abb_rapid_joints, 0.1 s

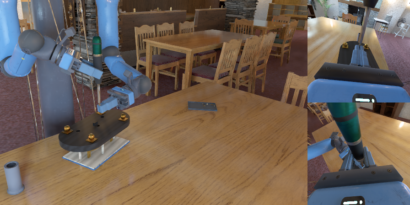R joints -3 -5 128 52 -84 132, 453 -18 303, 38 81 -46, 91 -42 0, 30. L joints -3 -6 92 81 -72 89, 450 -9 169, 26 -95 -16, -97 -26 0, 2. Torso joints 724. Base. Camera 1291 -403 573, -74 55 -38, 58 81 3
T_ROB_R: MoveAbsJ [-3.3,-5.5,128.3,52.2,-83.7,131.7], vmax, fine, tool0;
T_ROB_R: g_MoveTo 30.0;
T_ROB_L: MoveAbsJ [-2.5,-6.1,92.0,81.3,-72.0,88.7], vmax, fine, tool0;
T_ROB_L: g_MoveTo 1.7;
Set_torso [724.4];
Set_base [0.0,0.0,0.0];

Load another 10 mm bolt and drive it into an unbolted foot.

T_ROB_R: MoveAbsJ [-3.4,-5.7,128.0,52.2,-83.2,131.3], vmax, fine, tool0;
T_ROB_R: g_MoveTo 0.0;
T_ROB_L: MoveAbsJ [-2.5,-6.1,92.0,81.3,-72.0,88.6], vmax, fine, tool0;
T_ROB_L: g_MoveTo 0.1;
Set_base [0.0,-0.1,0.0];
